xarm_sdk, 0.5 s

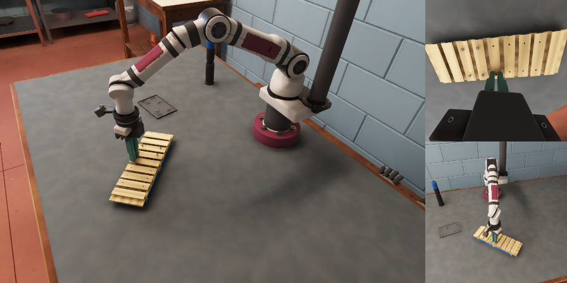R 510 -88 49, 0 -1 -100, 79 61 -1, 6. Camera 667 580 685, -42 -63 -66, -85 53 4
arm.set_servo_cartesian([509.6, -87.7, 49.3, -179.5, 0.5, 127.4])
arm.set_gripper_position(64)

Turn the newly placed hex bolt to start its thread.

arm.set_servo_cartesian([509.7, -86.9, 46.2, -179.7, 0.4, 85.0])
arm.set_gripper_position(1)
